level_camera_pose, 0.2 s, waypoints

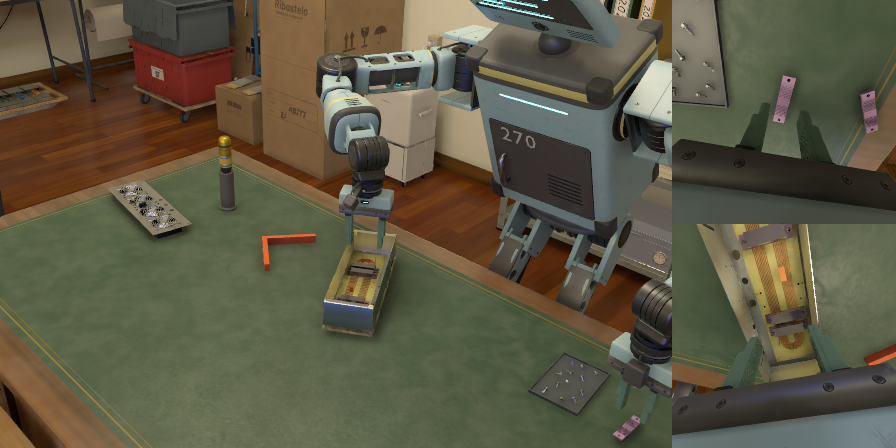R 80 811 1405, 0 100 0, -98 0 22, 57. L 522 861 937, 0 100 0, 66 0 -75, 34. Base. Camera 918, 1 48 88, 100 -2 0
R520703601500600500402500522057 L630715484500600500566500425034 B500500500

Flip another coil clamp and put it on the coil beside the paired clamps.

L630723485500600500566500425034
